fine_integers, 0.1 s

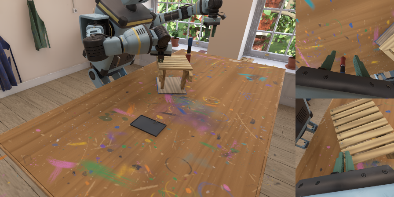R 429 -109 211, -31 54 -78, 87 49 0, 6. L 521 399 281, 0 -1 -100, -49 -87 0, 52. Base. Camera 974 -1011 563, -50 71 -50, 81 58 2
42928,-10871,21136,-12697,-21775,-4454,616,52110,39948,28067,30324,-8003,72,5198,0,0,0

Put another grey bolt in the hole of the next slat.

42716,-10405,20437,-12706,-21798,-4458,0,52094,39966,28109,30311,-8009,82,5198,-8,-3,-1
